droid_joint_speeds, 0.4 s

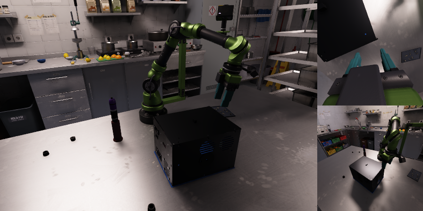R joints -53 24 -39 86 -21 102 91, 371 156 222, -13 -12 -98, -94 33 8, 60. Camera 886 -369 524, -83 38 -42, 43 90 -3

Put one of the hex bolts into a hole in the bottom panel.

[0.00, -0.03, 0.50, -0.02, -0.18, -0.01, -0.64, 0.37]
